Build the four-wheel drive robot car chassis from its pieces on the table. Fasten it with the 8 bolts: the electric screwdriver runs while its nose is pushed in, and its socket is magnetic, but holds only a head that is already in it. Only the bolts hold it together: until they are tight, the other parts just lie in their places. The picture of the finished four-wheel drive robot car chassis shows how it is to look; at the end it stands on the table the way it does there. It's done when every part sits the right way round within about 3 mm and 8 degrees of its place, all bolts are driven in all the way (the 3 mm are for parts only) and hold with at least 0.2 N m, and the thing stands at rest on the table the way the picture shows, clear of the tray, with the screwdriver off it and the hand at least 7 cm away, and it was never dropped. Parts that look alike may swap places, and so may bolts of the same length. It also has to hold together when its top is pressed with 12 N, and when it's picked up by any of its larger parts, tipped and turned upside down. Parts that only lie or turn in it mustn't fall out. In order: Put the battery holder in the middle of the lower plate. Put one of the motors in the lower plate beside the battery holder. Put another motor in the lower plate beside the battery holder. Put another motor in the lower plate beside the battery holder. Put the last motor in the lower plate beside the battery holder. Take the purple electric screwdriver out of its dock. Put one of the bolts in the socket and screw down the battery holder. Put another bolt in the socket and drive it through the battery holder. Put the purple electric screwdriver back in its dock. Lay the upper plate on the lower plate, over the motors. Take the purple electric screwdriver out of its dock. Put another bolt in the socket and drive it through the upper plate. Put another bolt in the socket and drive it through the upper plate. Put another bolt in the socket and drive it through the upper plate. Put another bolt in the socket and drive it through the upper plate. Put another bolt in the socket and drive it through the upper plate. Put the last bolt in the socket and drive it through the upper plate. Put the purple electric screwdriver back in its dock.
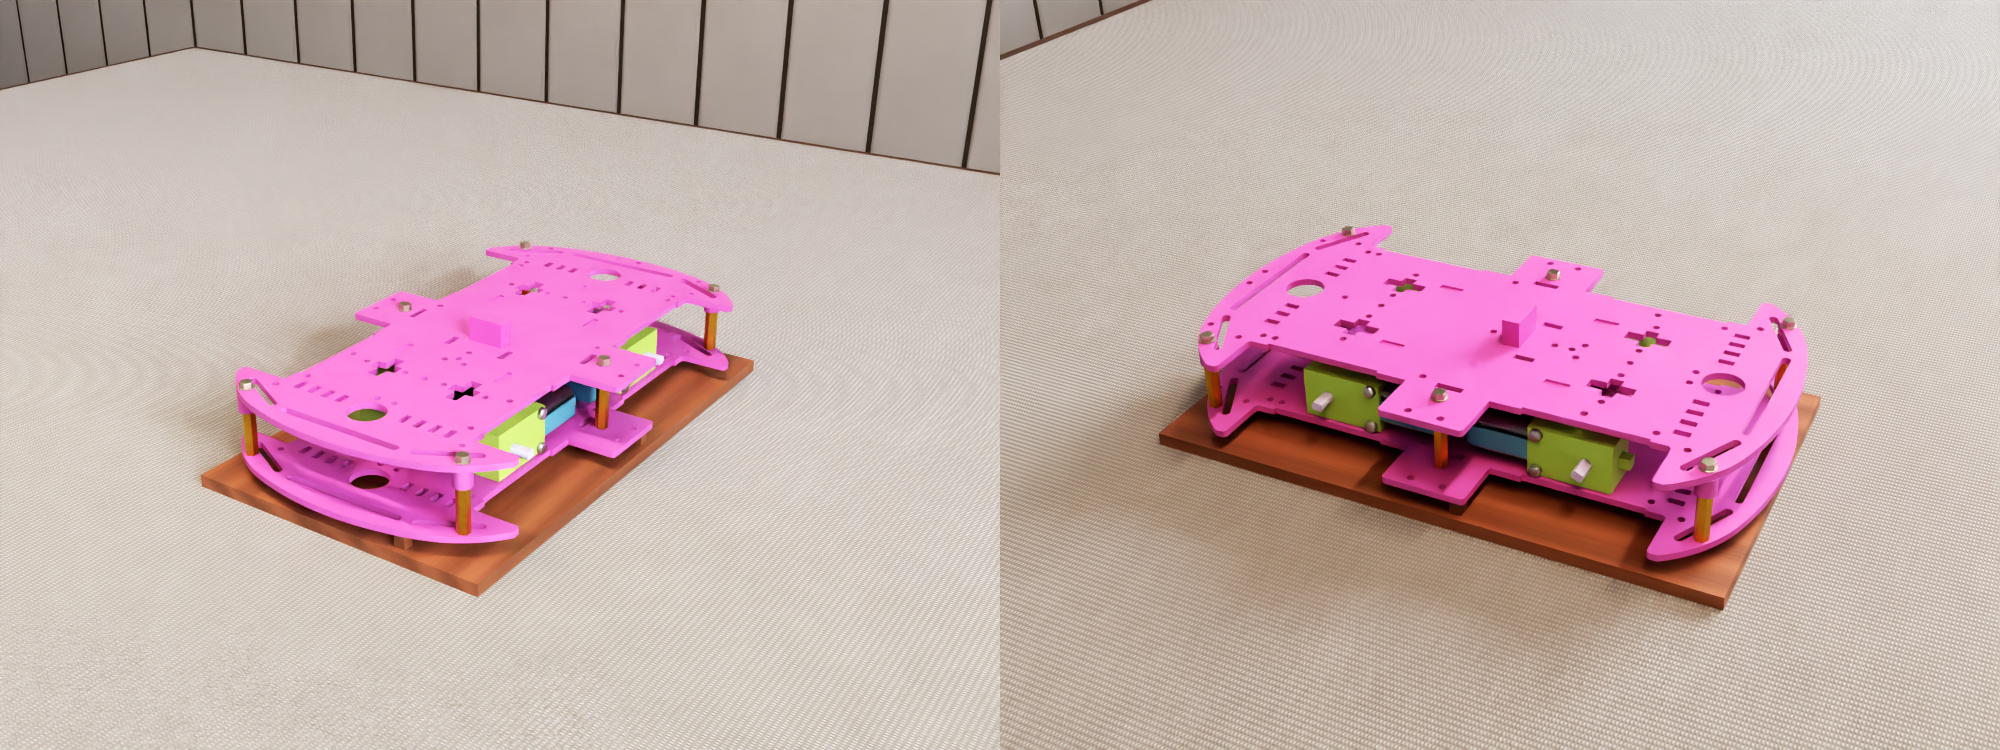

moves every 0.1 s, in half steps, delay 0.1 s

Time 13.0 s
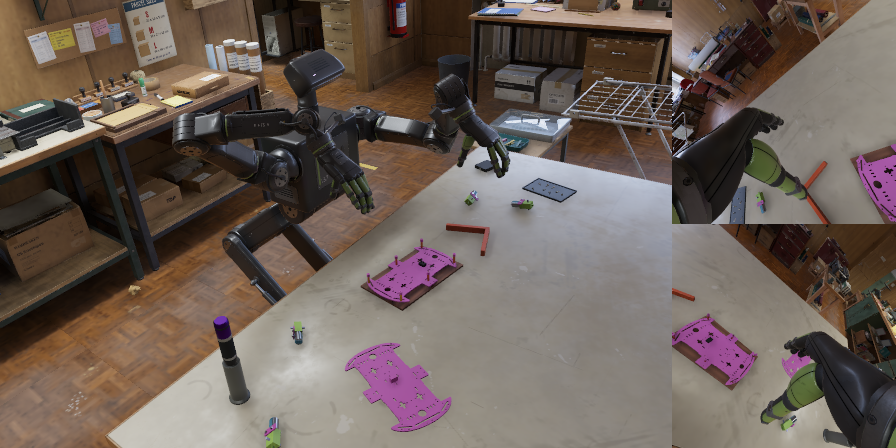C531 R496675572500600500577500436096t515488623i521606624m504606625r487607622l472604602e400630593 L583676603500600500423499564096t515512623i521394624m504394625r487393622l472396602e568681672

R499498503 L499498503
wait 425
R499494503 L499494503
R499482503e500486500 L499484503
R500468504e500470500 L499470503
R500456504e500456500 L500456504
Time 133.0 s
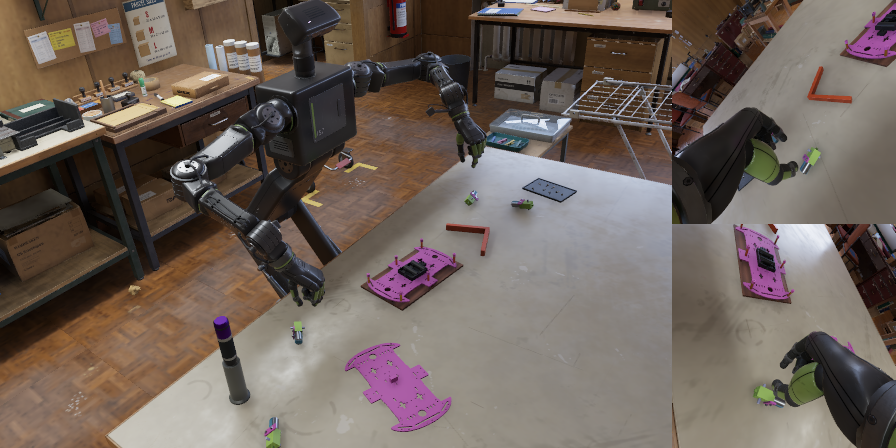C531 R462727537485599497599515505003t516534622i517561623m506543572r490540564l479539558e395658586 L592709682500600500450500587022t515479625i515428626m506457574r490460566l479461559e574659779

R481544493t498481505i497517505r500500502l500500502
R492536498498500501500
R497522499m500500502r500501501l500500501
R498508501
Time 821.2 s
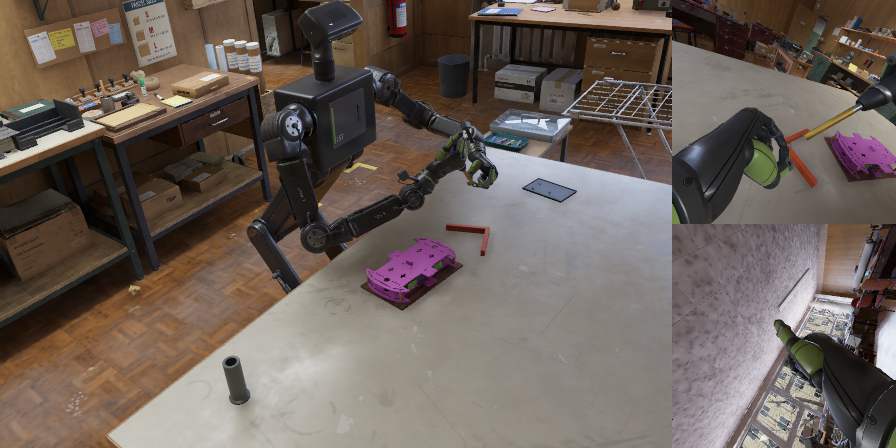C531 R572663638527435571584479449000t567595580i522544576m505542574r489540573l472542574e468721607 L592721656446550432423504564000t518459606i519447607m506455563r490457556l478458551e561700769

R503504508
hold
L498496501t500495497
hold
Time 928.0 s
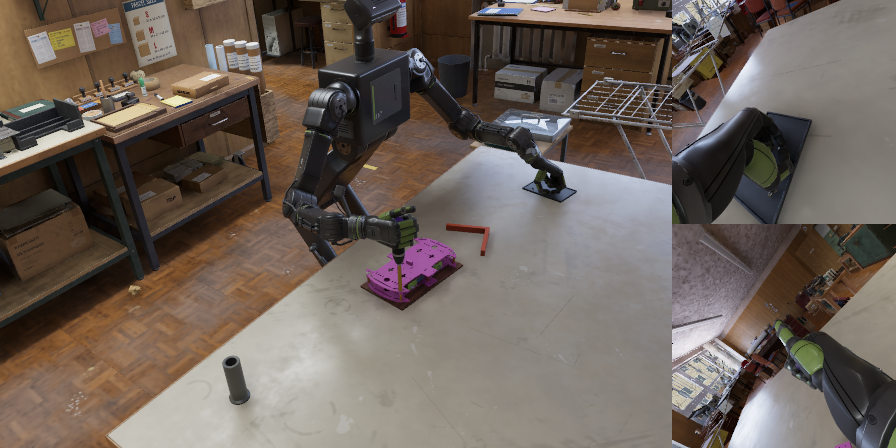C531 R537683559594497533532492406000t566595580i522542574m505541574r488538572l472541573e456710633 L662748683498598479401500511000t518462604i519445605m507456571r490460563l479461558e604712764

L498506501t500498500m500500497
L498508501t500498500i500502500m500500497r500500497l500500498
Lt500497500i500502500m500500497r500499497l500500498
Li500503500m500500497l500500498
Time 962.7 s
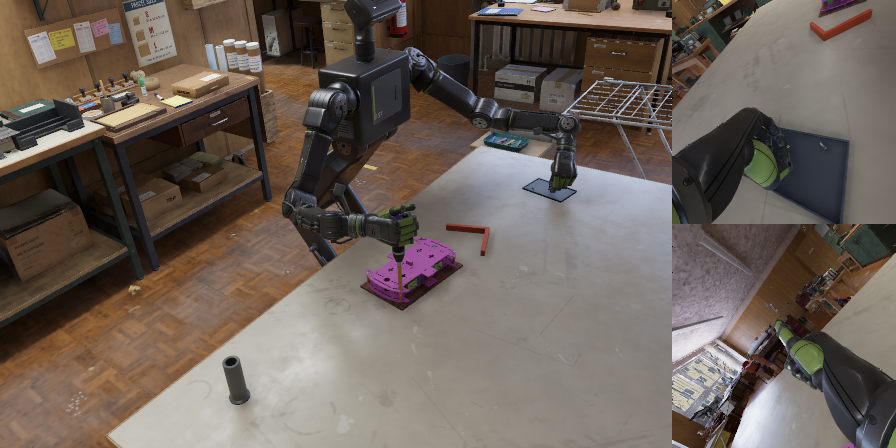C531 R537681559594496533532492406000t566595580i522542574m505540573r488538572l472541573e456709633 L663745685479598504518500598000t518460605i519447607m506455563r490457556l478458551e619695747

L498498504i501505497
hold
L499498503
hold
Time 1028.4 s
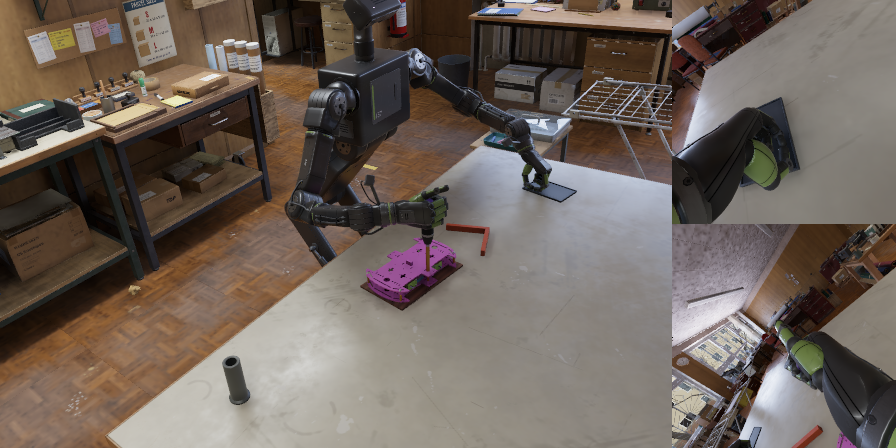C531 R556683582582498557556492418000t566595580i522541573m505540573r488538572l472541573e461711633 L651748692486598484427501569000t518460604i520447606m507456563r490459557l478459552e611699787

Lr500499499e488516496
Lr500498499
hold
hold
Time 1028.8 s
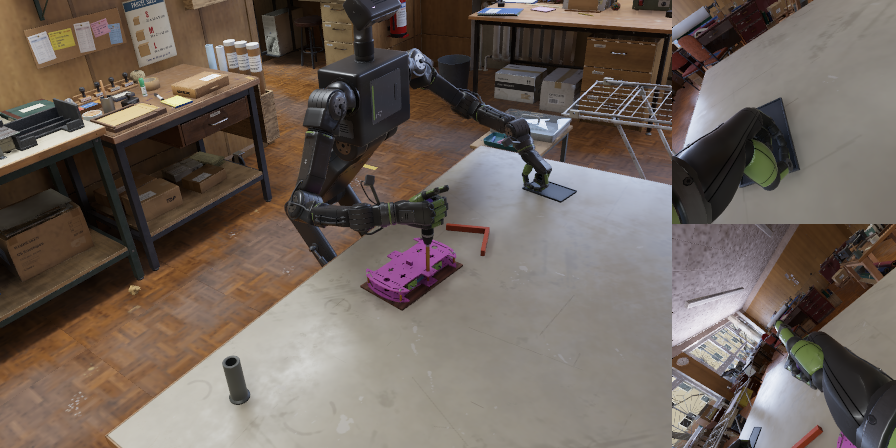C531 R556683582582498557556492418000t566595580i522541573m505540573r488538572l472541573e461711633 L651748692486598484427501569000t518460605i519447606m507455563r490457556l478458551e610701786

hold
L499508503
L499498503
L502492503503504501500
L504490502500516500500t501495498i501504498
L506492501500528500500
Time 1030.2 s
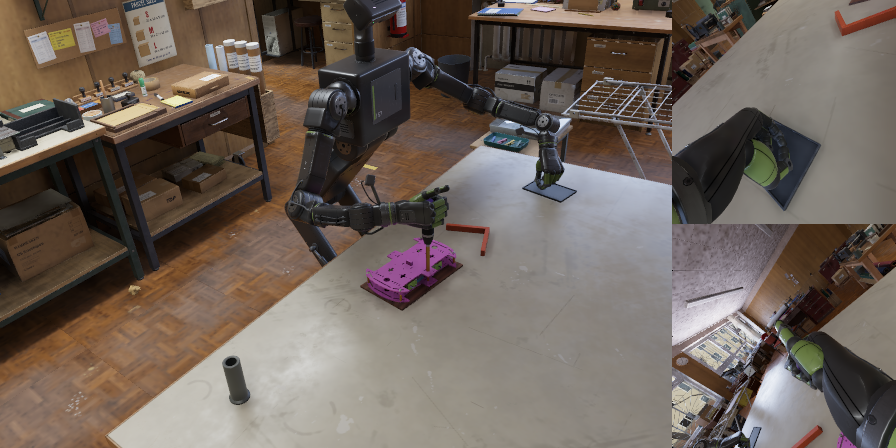C531 R557683582582498557556492418000t566595580i522541573m505540573r488538572l472541573e461711633 L656747693479598498490500599000t518460606i519447607m507455563r490457556l478458551e619694776

L512498500500552500500
L510498501500546500500
L507498500499536498500
L506502501501526497500
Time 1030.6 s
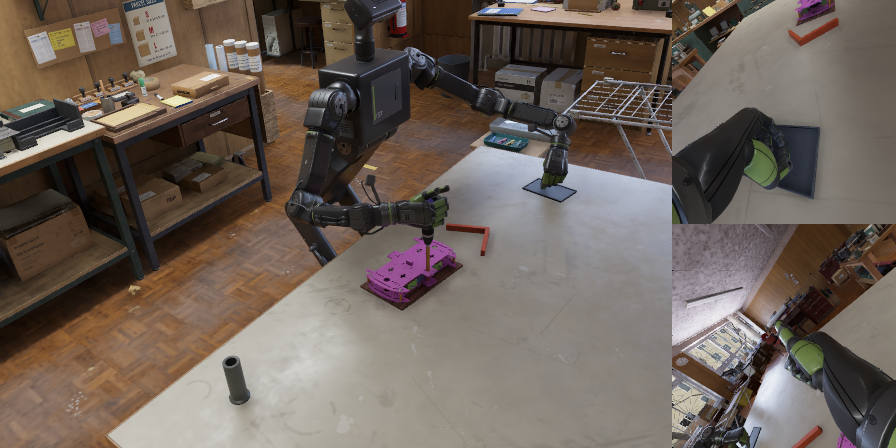C531 R557683582582498557556492418000t566595580i522541573m505540573r488538572l472541573e460711633 L659746693479598506531501595000t518459605i519447607m507455563r490457556l478458551e623690761

L503508501502514499500
L500512500
hold
hold
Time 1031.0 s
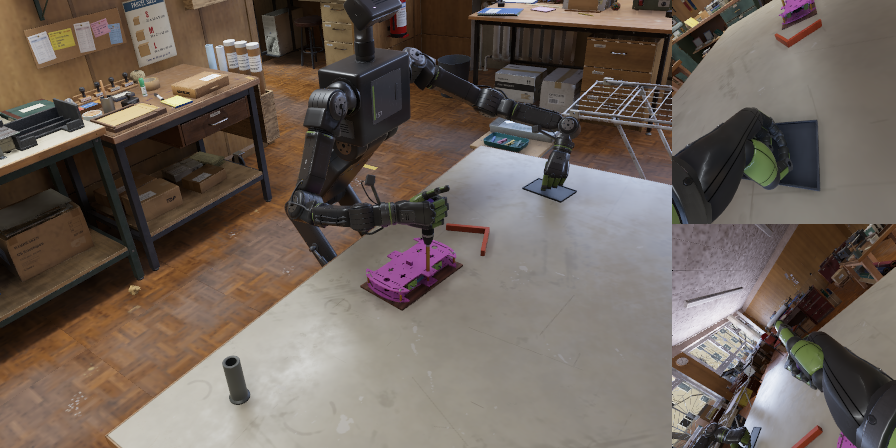C531 R557683582582498557556492418000t566595580i522541573m505540573r488538572l472541573e460711633 L660748693481598508540500592000t518460605i519447607m507455563r490457556l478458551e624689754

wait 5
Lt501496498i501504497
Lt500498499i500502499
Lt500501500i500499500
Lt500503500i500497500
Lt500506501i500495500
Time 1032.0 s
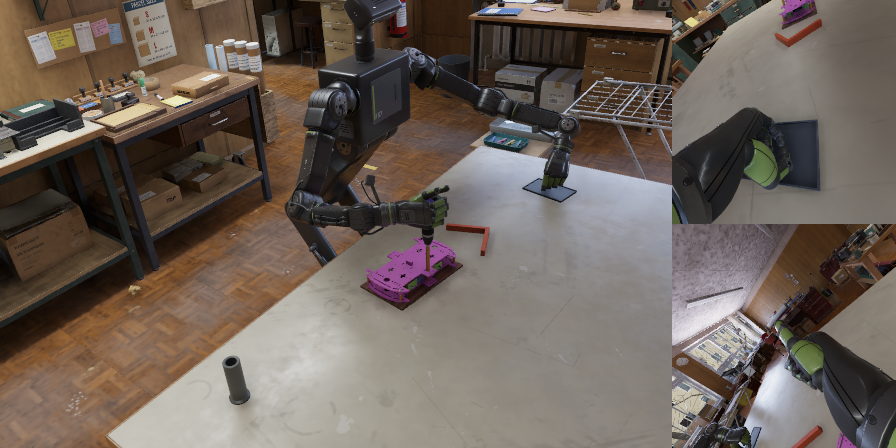C531 R557683582582498557556492418000t566595580i522541573m505540573r488538572l472541573e461711633 L660748693481598508540500592000t518460605i519447607m507455563r490457556l478458551e624689754

Lt500508501i499492501m500501504r500502504l500501503
Lt499508501i498492501m500501506r500501503
Lt499508502i498493502r500502507l501502506
Lm500500506r500500504l500501504
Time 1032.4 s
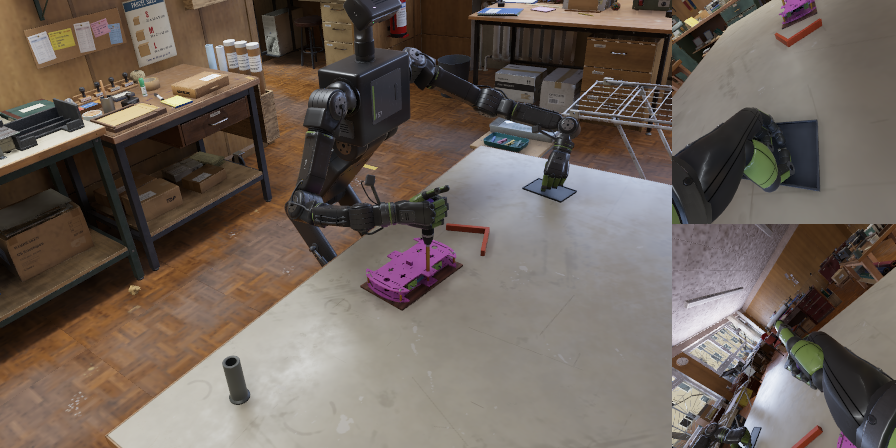C531 R557683582582498557556492418000t566595580i522541573m505540573r488538572l472541573e461711633 L660748693481598508540500592001t518465605i519441607m507456564r490458557l478459552e624689754

Lt500501501i500499501m499500506r500502507l501501505
Lt500495499i501505498m500500504r500501503l500500502
Lt501489496i502511495m500500499r500500499l501500499
Lt502485493i503514493m500500497r500500497
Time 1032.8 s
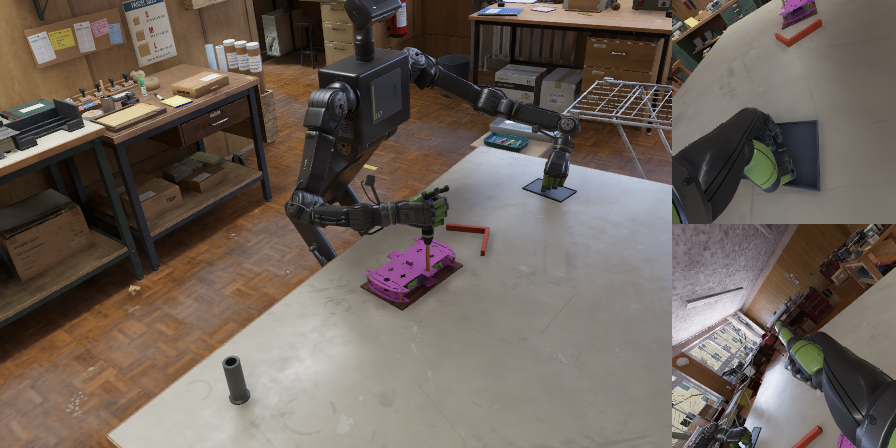C531 R557683582582498557556492418000t566595580i522541573m505540573r488538572l472541573e461711633 L660748693481598508540500592006t518468606i518438607m506456573r490460565l479461558e624689754

L498492501t499502501i499497502m500500502r500500502l500500502
L498480501m500500502r500500502l500500502
L503470501t499509504i498491505m500500504r500500502
L508464497t500505502i499497501r500500501l500500501
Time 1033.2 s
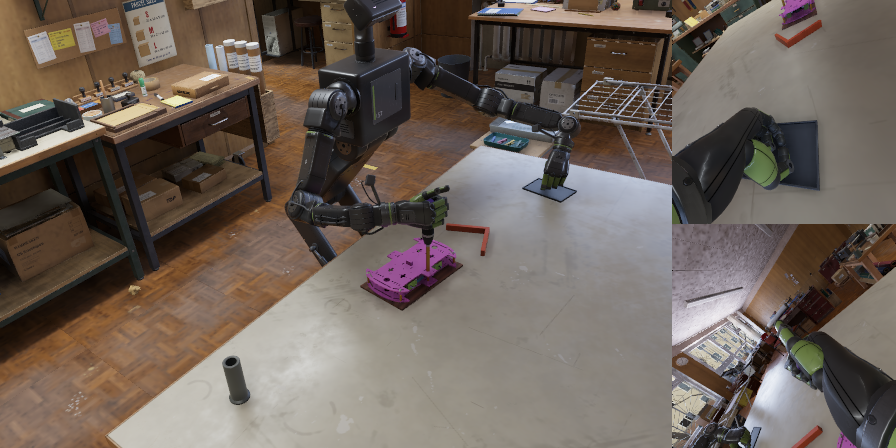C531 R557683582582498557556492418000t566595580i522541573m505540573r488538572l472541573e460711633 L660747693481598509540500592000t518463604i519442607m506456573r490460565l479461559e624688755

L511464495t500501501
L513464491
L510476494
L502490499
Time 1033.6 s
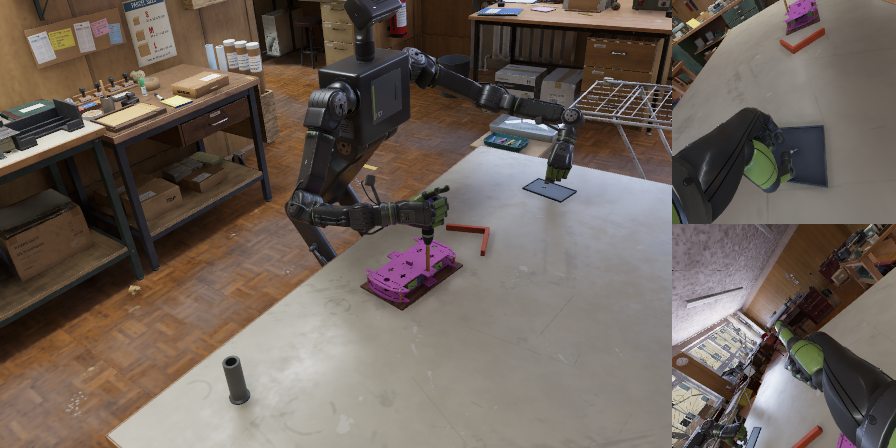C531 R557683582582498557556492418000t566595580i522541573m505540573r488538572l472541573e460711633 L662739692481598508540500592005t517467606i518438608m506457575r490460566l479461560e626685754

hold
L498498501
hold
hold
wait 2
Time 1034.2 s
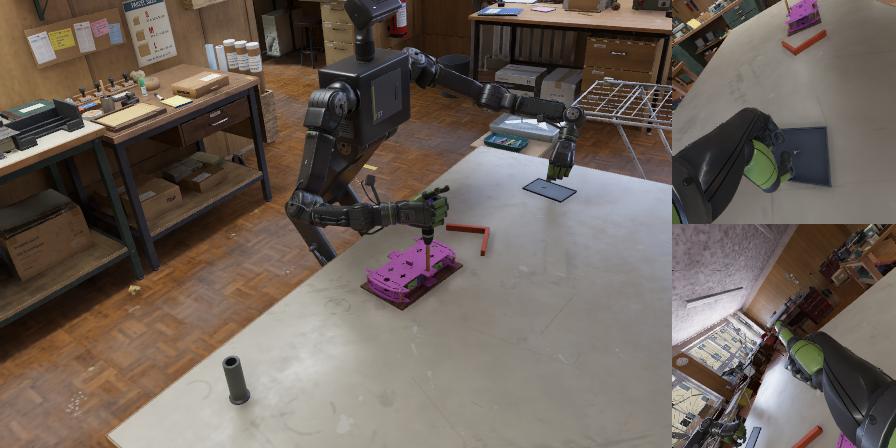C531 R557683582582498557556492418000t566595580i522541573m505540573r488538572l472541573e460711633 L663738692481598508540500592005t517467606i518438608m506457575r490460566l479461560e626684753

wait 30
L498498501500498500500
L497500499500492500500
L497502499500482500500
L498502501500474500500
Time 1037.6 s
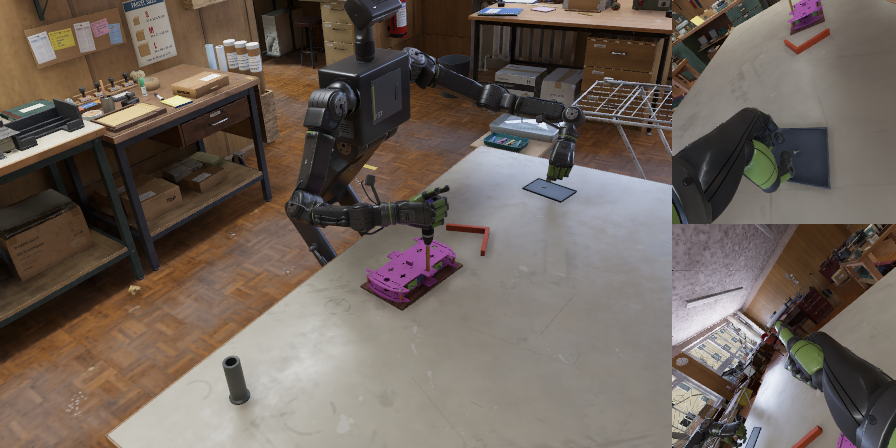C531 R557683582582498557556492418000t566595580i522541573m505540573r488538572l472541573e460711633 L662739692480598508536500593005t517467606i518438608m506457575r490460566l479461560e626685754

L498502501500464500500
L497502502500454500500
L495502503499448498500e486516571
L495502503499446498500
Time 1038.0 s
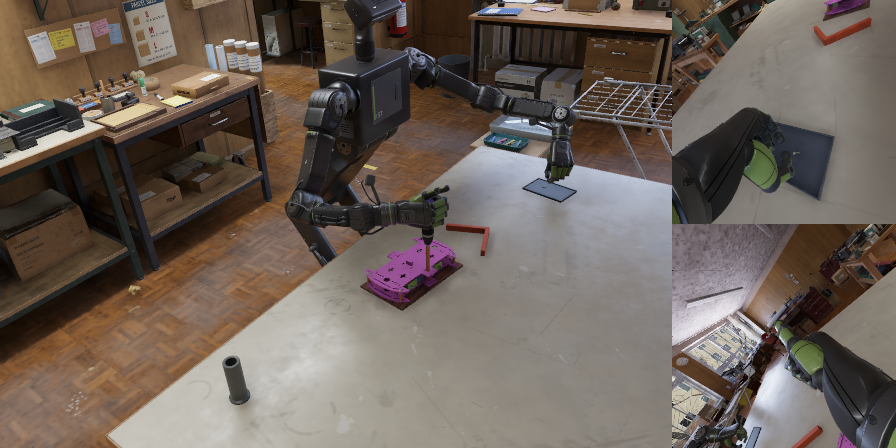C531 R557683582582498557556492418000t566595580i522541573m505540573r488538572l472541573e460711633 L662740692479598502506499600005t517467606i518438608m506457575r490460566l479461560e624689765

L495502503498444501500
L494502502498444501500
L494502502500444500500
L494504499500444500500
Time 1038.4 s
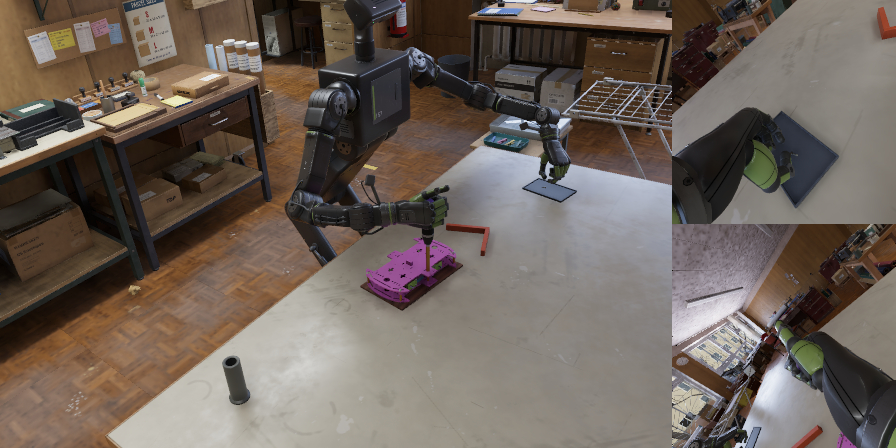C531 R557683582582498557556492418000t566595580i522541573m505540573r488538572l472541573e461711633 L661741692481598493465500594005t517467606i518438608m506457575r490460566l479461560e620691778

L496504500500444500500
R499508498 L494504502500444500500
L494502502500444500500
L494504502500444500500
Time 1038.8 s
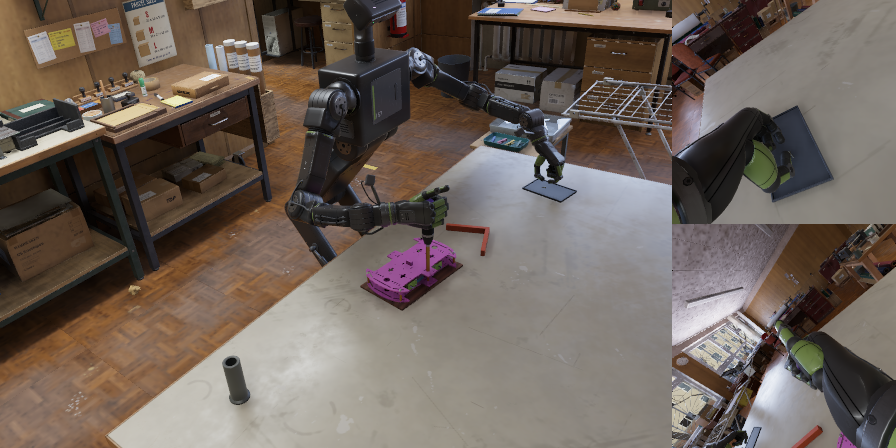C531 R557683582582498557556492418000t566595580i522541573m505540573r488538572l472541573e461711633 L661742693485598486429500571005t517467606i518438608m506457575r490460566l479461560e617693785

L497504502500444500500
L495502503500444500500
L494502502500444500500
L493504500500444500500
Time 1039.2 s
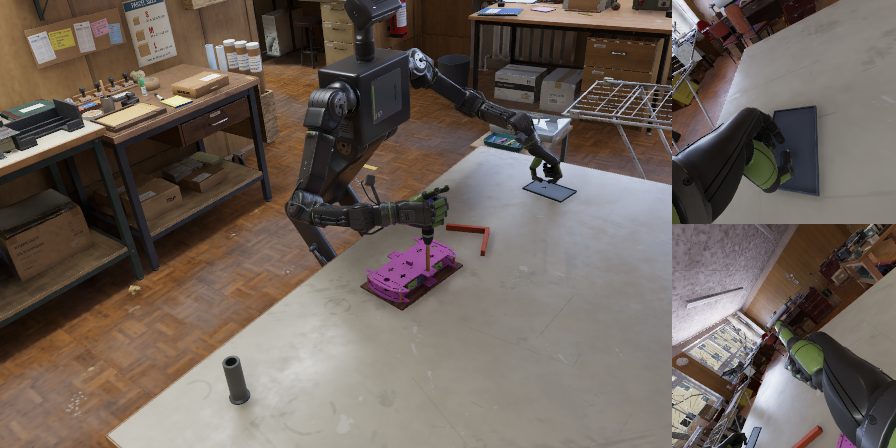C531 R557683582582498557556492418000t566595580i522541573m505540573r488538572l472541573e461711633 L660742693493598480406500535005t517467606i518438608m506457575r490460566l479461560e613699783

L494504499500444500500
L494504499501444502500
L493504500503446501500
L494504499502446499500
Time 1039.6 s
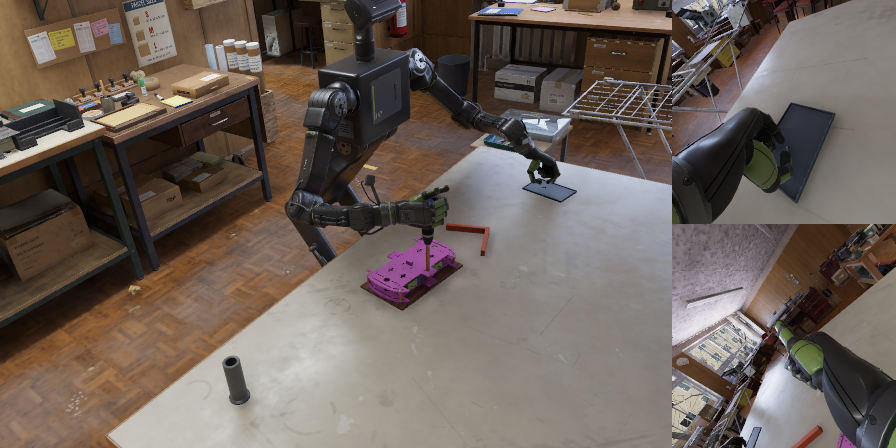C531 R557683582582498557556492418000t566595580i522541573m505540573r488538572l472541573e461711633 L659744693501598479400499493005t517467606i518438608m506457575r490460566l479461560e609707775

L494504499500450500500
L496504500501460502500
L497502502503470501500
L498500501502480499500
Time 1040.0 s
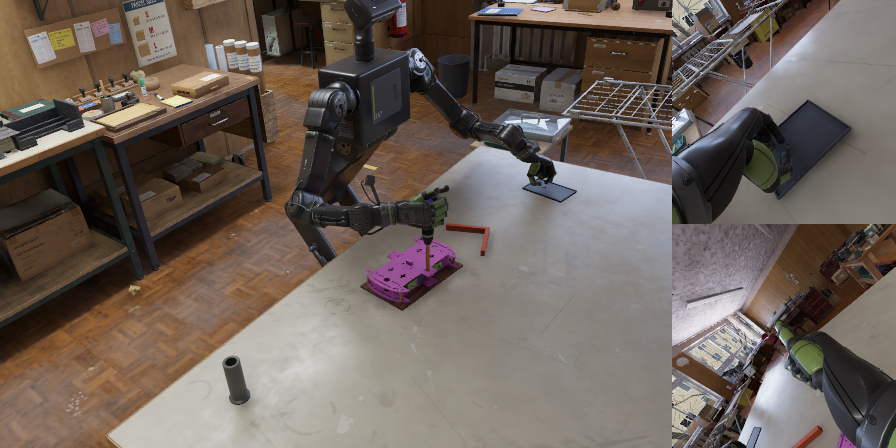C531 R557683582582498557556492418000t566595580i522541573m505540573r488538572l472541573e461711633 L658744693508598480408500460005t517467606i518438608m506457575r490460566l479461560e605711764

L499500498500488500500
hold
hold
hold
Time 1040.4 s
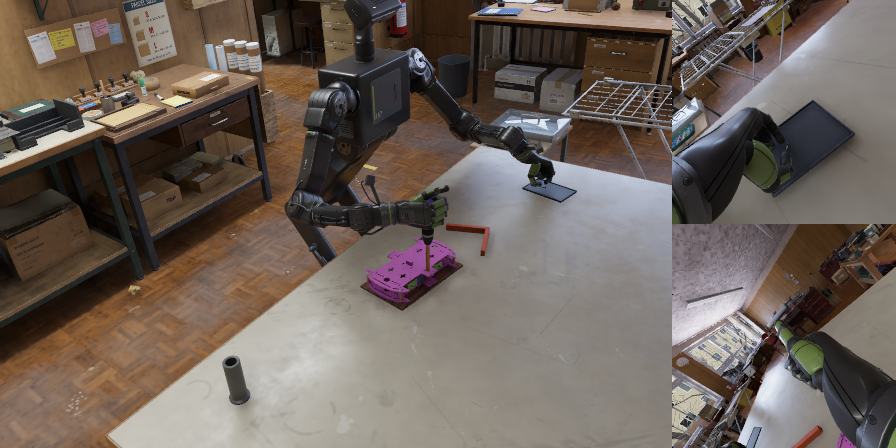C531 R557683582582498557556492418000t566595580i522541573m505540573r488538572l472541573e461711633 L658745693510598481412500453005t517467606i518438608m506457575r490460566l479461560e604712761

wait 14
L501500502500498500500
L504508502500494500500
L507514503500490500500
L504516500
L500516500
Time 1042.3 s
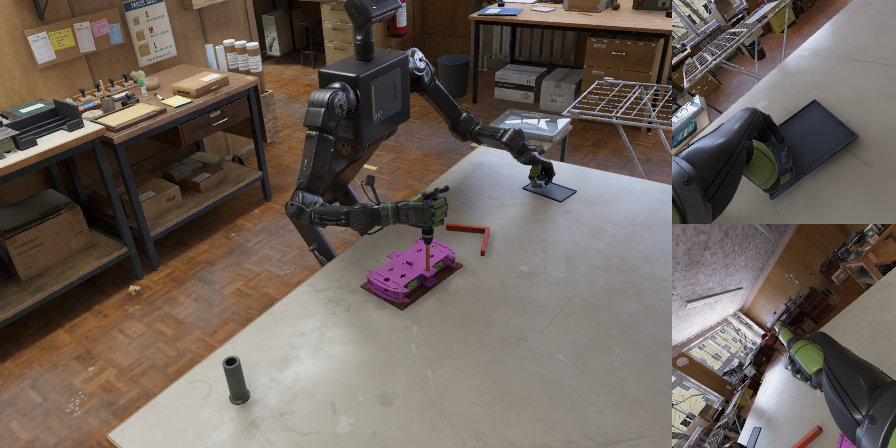C531 R557683582582498557556492418000t566595580i522541573m505540573r488538572l472541573e461711633 L659747693510598482414500450005t517467606i518438608m506457575r490460566l479461560e604712760

L498516501
L499518503
L499516503t500501501
L499512503
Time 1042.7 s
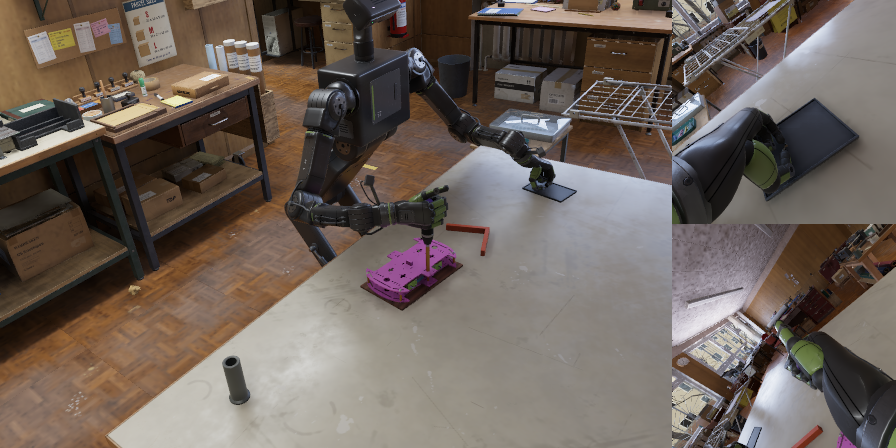C531 R556683582582498557556492418000t566595580i522541573m505540573r488538572l472541573e461711633 L659748693511598481414500449004t517466605i518438607m506457575r490460566l479461560e603713759

Lt500501502i500501502
L498510501
Lt500501502
Lt500501502
L498512501
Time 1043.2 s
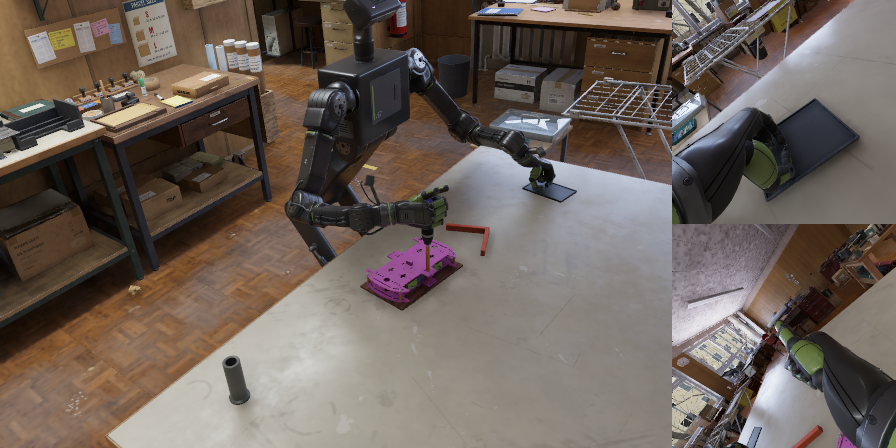C531 R556683582582498557556492418000t566595580i522541573m505540573r488538572l472541573e461711633 L660748693511598482414500449004t518467606i518439608m506457575r490460566l479461560e603713759

hold
Lt500502502e460526478
Lt500501501i500501500
L498510501t500497499i500503499m500500499r500500499l500500499
L498510501t500495498i500505498m500500497r500500497l500500497
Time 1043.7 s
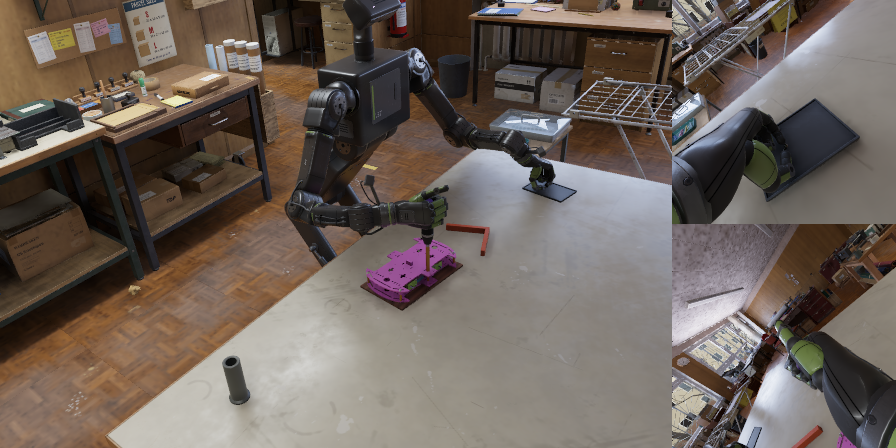C531 R556683582582498557556492418000t566595580i522541573m505540573r488538572l472541573e461711633 L660748693511598481414500449004t518467606i518440608m506457575r490460566l479461560e599716757

Lt500494498i501506498l501500497
Lm500500497r500500497
Lt500497499m500500497r500500497l501499498
R500508500 Lt500498500i500502500m500500497l500500498
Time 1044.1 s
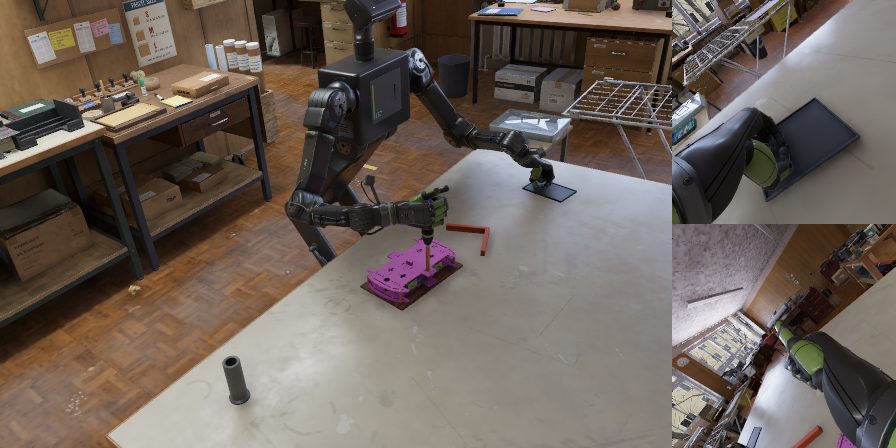C531 R557683582582498557556492418000t566595580i522541573m505540573r488538572l472541573e461711633 L660748693511598482414500449000t518461604i519445605m507457572r490460563l479461557e598716757

L498508501t500498500m500500497r500500497l500500498
Lt500498500i500502500m500500497r500500497l500500498
Li500503500m500500497l500499498
Lt500497500m500500497r500499497l500499498
